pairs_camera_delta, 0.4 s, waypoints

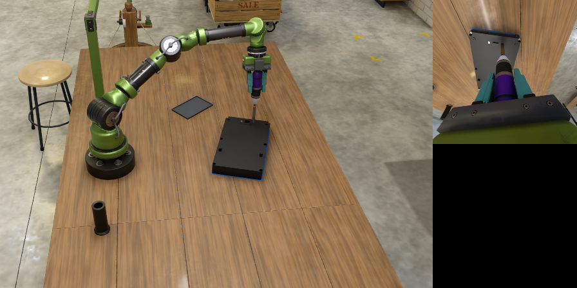R 146 -202 1817, 2 93 38, 99 -7 13, 39. Camera 1902, 3 -79 -61

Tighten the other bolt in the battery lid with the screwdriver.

position x=+2 y=-1 z=+0 rotation rx=-0.2 ry=-0.2 rz=+0.3 grip=-39
